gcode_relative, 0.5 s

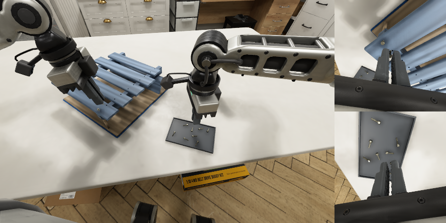R 394 -19 63, 1 -3 -100, 95 31 0, 6. L 364 260 125, 5 -21 -98, 97 26 -1, 6. Base. Head 11 49. Camera 117 15 401, 64 13 -75, 19 -98 0

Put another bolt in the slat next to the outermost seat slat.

T1 G91 G1 X-19.0 Y-11.0 Z-16.0 A-15.0 B-4.9 C1.7 S7.9
T2 G91 G1 X0.0 Y0.0 Z0.0 A0.0 B0.0 C0.0 S0.3
